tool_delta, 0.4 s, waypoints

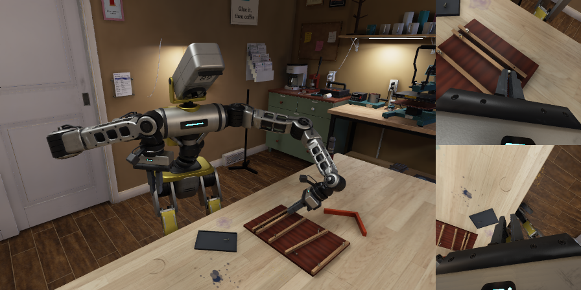R -187 423 722, 0 100 0, -98 0 19, 11. L 300 639 926, -65 73 20, 38 9 92, 6. Base. Camera 679, 0 36 93, 100 0 0

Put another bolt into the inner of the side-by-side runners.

R500500500 L504499496495500506494 B500500500
